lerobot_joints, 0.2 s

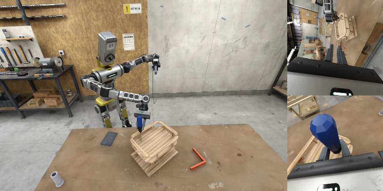R joints 91 2 -110 47 -126 92 -70, 649 -181 274, 39 -70 -60, -87 -49 0, 32. L joints 64 98 -45 120 -45 47 56, 412 275 485, 58 -69 -42, -27 32 -91, 13. Torso joints 475. Base. Camera 1167 -647 944, -61 61 -51, 72 69 -4
{"right_j1.pos": 90.9, "right_j2.pos": 1.9, "right_j3.pos": -110.3, "right_j4.pos": 46.7, "right_j5.pos": -125.9, "right_j6.pos": 92.1, "right_j7.pos": -70.4, "right_grip.pos": 29, "left_j1.pos": 64.4, "left_j2.pos": 98.2, "left_j3.pos": -44.6, "left_j4.pos": 120.0, "left_j5.pos": -45.3, "left_j6.pos": 47.2, "left_j7.pos": 56.2, "left_grip.pos": 12, "t1.pos": 474.5, "forward.pos": 0.0, "left.pos": 0.0, "turn_left.pos": 0.0}

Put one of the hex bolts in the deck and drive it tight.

{"right_j1.pos": 90.9, "right_j2.pos": 1.9, "right_j3.pos": -110.3, "right_j4.pos": 46.9, "right_j5.pos": -126.0, "right_j6.pos": 92.2, "right_j7.pos": -70.2, "right_grip.pos": 20, "left_j1.pos": 64.4, "left_j2.pos": 98.3, "left_j3.pos": -44.7, "left_j4.pos": 120.1, "left_j5.pos": -45.2, "left_j6.pos": 47.2, "left_j7.pos": 56.1, "left_grip.pos": 12, "t1.pos": 474.6, "forward.pos": 0.0, "left.pos": 0.0, "turn_left.pos": 0.0}
